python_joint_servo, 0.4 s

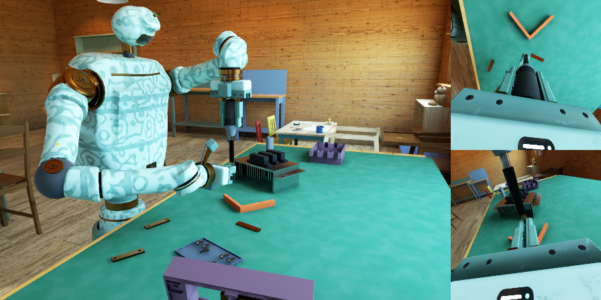R joints 46 45 -54 99 143 -45 -70, 499 -68 158, 17 97 -15, 99 -17 0, 4. L joints 113 -2 -88 70 142 -120 18, 498 -59 299, 0 1 -100, 100 -8 0, 37. Torso joints 278. Base. Camera 880 -937 445, -40 88 -23, 91 41 -1
right.servo_j([0.798, 0.788, -0.938, 1.728, 2.504, -0.782, -1.213])
right.gripper.move(0.004)
left.servo_j([1.977, -0.029, -1.530, 1.222, 2.485, -2.087, 0.317])
left.gripper.move(0.037)
torso.move(0.278)
base.move(0.000, 0.000, 0.000)

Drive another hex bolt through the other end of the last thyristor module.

right.servo_j([0.799, 0.790, -0.937, 1.731, 2.505, -0.782, -1.212])
right.gripper.move(0.000)
left.servo_j([1.974, -0.033, -1.530, 1.213, 2.484, -2.091, 0.308])
left.gripper.move(0.027)
